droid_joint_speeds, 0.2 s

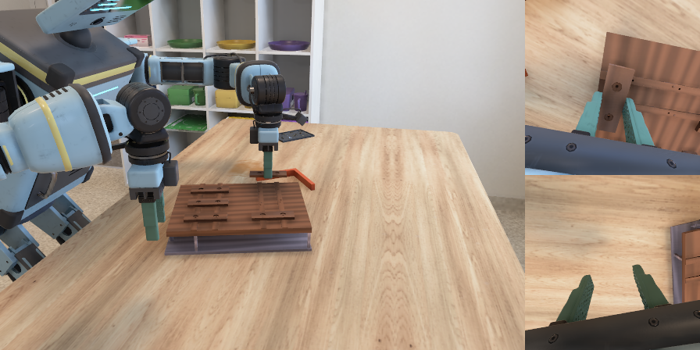R joints 119 63 -79 110 -88 99 31, 481 -330 912, 0 0 -100, -29 96 0, 54. L joints 120 19 -87 79 -92 92 74, 579 83 861, -1 0 -100, 25 -97 0, 29. Torso joints 340. Base. Camera 838 -954 1286, -24 90 -38, 97 25 -1

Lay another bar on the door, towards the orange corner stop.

[0.00, 0.00, 0.00, 0.00, 0.00, 0.00, 0.00, 0.51, -0.03, -0.31, -0.03, -0.34, -0.06, -0.04, 0.10, 0.99, 0.000, 0.000, 0.000, 0.00]
